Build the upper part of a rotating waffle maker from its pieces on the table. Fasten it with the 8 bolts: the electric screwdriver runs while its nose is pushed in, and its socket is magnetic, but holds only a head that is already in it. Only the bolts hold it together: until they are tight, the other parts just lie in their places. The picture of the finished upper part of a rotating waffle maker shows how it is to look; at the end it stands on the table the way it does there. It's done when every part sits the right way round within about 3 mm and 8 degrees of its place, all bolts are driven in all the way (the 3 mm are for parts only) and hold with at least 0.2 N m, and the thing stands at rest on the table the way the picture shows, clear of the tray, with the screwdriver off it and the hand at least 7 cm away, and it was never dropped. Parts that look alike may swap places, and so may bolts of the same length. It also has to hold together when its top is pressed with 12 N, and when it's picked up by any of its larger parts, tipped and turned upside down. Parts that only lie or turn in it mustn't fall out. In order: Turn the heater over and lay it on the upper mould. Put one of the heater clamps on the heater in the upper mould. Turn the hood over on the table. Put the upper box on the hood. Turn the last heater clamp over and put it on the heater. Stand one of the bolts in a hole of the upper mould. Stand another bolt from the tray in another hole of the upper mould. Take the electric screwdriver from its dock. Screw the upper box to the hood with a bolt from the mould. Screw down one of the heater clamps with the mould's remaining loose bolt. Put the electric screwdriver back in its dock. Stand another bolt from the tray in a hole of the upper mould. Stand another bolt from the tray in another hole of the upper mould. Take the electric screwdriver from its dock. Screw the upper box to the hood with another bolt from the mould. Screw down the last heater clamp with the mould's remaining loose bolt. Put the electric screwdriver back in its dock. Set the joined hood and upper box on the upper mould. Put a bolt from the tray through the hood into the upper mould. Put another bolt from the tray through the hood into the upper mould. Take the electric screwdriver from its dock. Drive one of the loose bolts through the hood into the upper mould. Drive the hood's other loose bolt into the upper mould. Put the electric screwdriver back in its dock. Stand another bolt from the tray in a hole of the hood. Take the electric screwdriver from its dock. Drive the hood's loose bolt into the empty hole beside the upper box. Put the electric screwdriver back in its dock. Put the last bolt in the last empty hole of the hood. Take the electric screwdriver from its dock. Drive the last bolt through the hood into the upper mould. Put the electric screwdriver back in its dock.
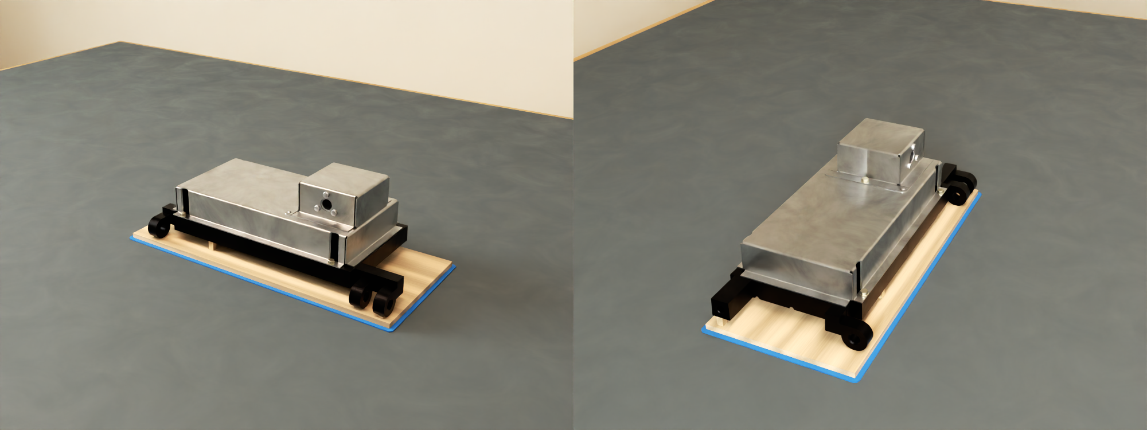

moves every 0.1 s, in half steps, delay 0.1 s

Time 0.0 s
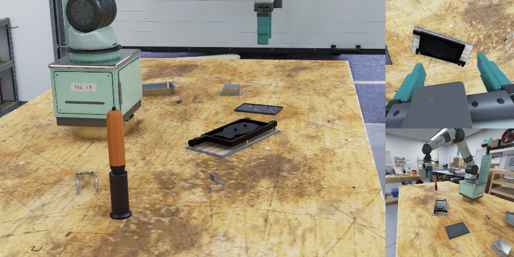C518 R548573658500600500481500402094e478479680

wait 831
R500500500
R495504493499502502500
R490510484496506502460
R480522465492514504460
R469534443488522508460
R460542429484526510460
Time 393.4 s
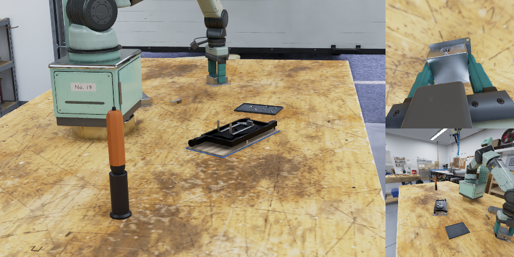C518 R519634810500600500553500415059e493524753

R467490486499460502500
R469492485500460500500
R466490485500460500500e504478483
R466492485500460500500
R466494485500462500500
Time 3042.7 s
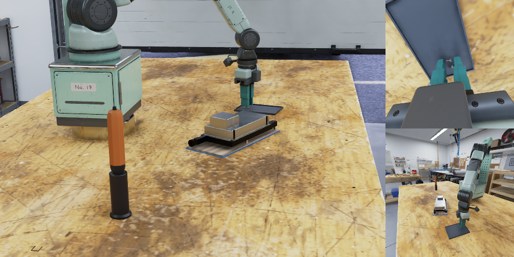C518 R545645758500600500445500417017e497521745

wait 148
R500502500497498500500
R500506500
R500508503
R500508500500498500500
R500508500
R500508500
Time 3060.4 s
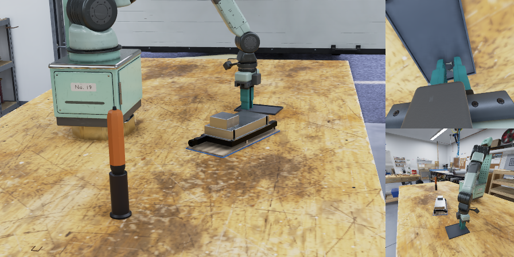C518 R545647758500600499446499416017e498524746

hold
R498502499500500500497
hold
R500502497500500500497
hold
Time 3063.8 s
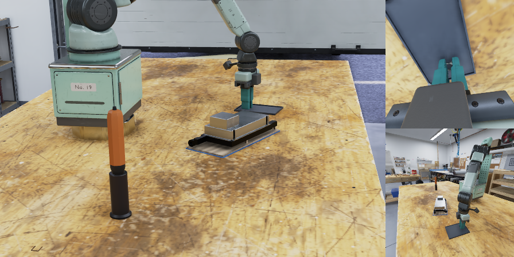C518 R545647758500600499446499416011e497523746

R513490521501498498500
R515498523501496498500
R511504522501496498500
R509508518501496498500
R505506509503498500500
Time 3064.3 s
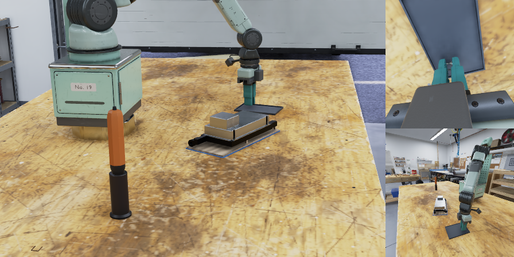C518 R549646763501600500449501414011e497525748

hold
hold
R500500500
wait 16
R500502500
R500506500
R500506500
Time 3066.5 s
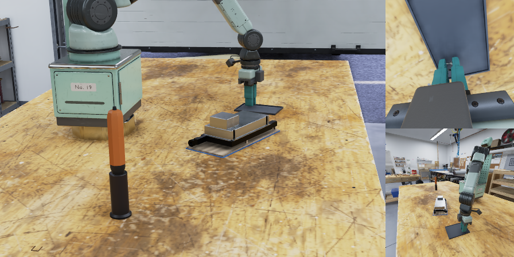C518 R549647764501600501449502414011e498526747

R500506500
R500504500
R500506500
hold
R500500500
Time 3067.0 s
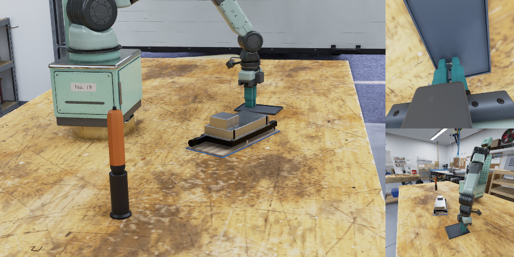C518 R549647764501600501449502414011e498527747

hold
hold
hold
hold
hold
hold
hold
hold
hold
hold
hold
hold
hold
hold
hold
hold
hold
hold
hold
hold
hold
hold
hold
hold
hold
hold
hold
hold
hold
hold
R500500500500500500506
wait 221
R500498500
R500494500
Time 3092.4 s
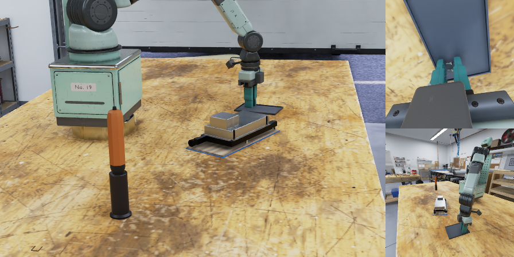C518 R549647764501600501449502414017e498526747

R499488502503496500500
R499484502505488497500
R500482500508480494500
R500486500512474492500
R500488500515470489497
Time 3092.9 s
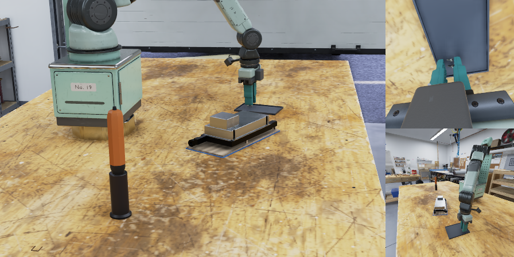C518 R549644764505600507461509408017e499521742

R500490500514466486500
R500488503513466485500
R500490500513468485500
R500488500513468485500
R500490500511468483500
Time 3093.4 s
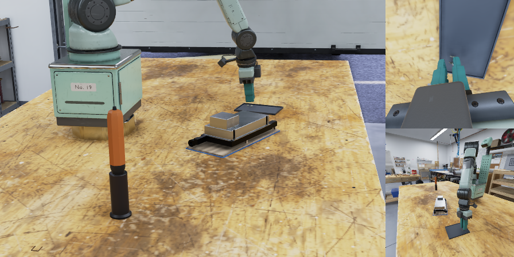C518 R549641764513597520488522403014e503515728

R500490503511468483500
R500488500510468482500
R500488500511470480503
R499490502511470480500
R500492500509470479500
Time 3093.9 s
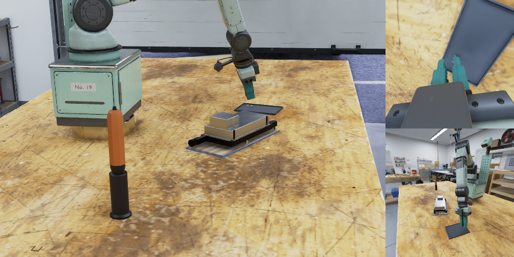C518 R549638764521592534520530407014e508514713

R499490502508470478500
R499490502509470476503
R499490502508470475503
R499490502508472475497
R497490503508472475500
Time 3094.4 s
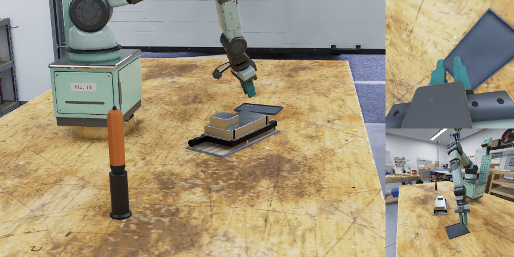C518 R549635765530582548554527420014e511517699

R499490502506474474500
R496490502504474473500
R497490503504474473500
R497492503504476473500
R499492504504476470503
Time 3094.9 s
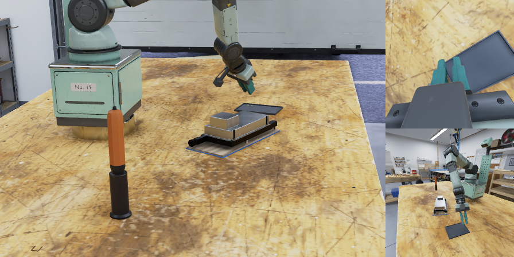C518 R548633765536573558574516435014e512521691

R497494503504480473500
R497498503503484477500
R497502503503488484497
R499504502500492490500
hold
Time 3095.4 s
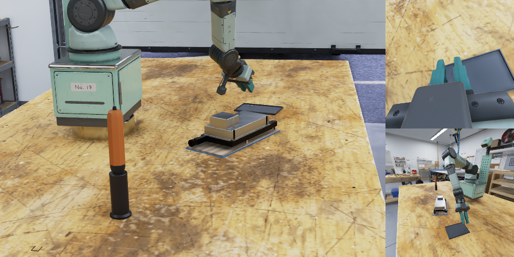C518 R547632766540564566585500447014e513524688

hold
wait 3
R500500500500500500503
hold
hold
hold
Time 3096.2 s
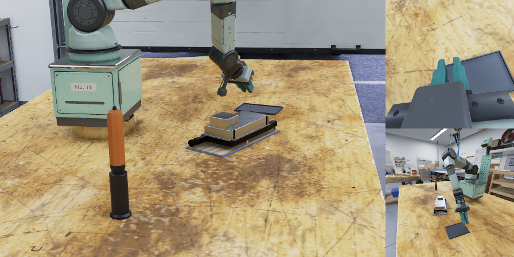C518 R548632766540564566585500448017e513524688

R500500500500500500497
hold
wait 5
R500500500500500500503
hold
hold
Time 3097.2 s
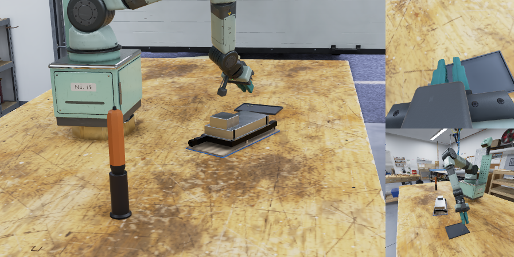C518 R548632766540564566585500448017e513524688

R500500500500500500497
hold
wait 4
R500500500500500500503
hold
hold
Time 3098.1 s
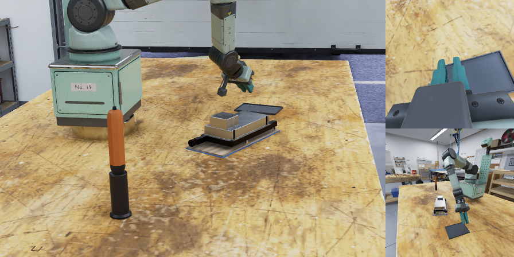C518 R547632766540564566585500448014e513524688

R500500500500500500497
hold
hold
hold
hold
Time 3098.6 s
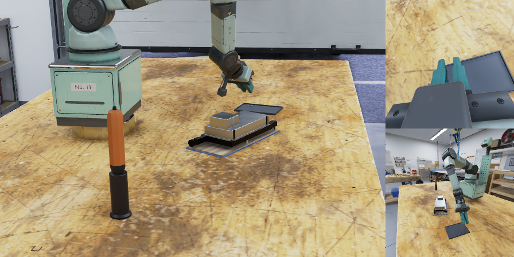C518 R548632766540564566585500448014e513524688

hold
hold
R500500500500500500503
hold
hold
R500500500500500500497
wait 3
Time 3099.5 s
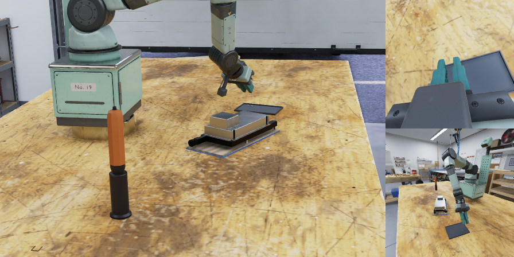C518 R547632766540564566585500448014e513524688

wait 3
R500500500500500500503
hold
hold
R500500500500500500497
hold
hold
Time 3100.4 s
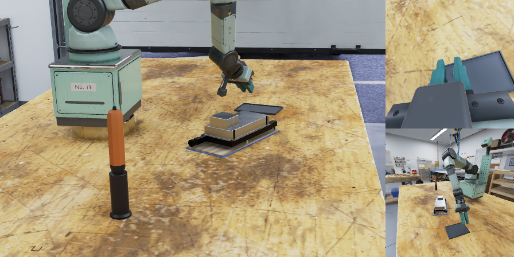C518 R547632766540564566585500448013e513524688

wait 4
R500500500500500500503
hold
hold
R500500500500500500497
hold
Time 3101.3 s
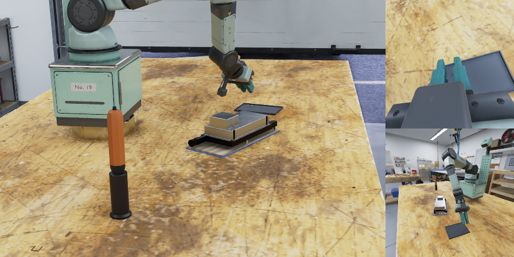C518 R547632766540564566585500448014e513524688

hold
hold
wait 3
R500500500500500500503
hold
R500500500500500500497
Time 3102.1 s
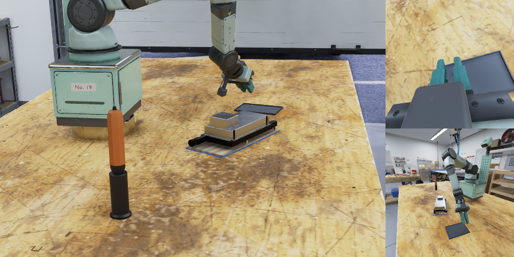C518 R547632766540564566585500448016e513524688

hold
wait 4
R500500500500500500503
hold
hold
R500500500500500500497
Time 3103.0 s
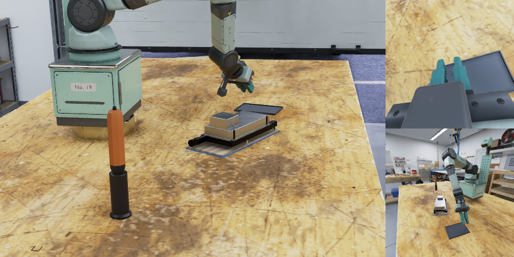C518 R547632766540564566585500448016e513524688

hold
hold
hold
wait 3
R500500500500500500503
hold
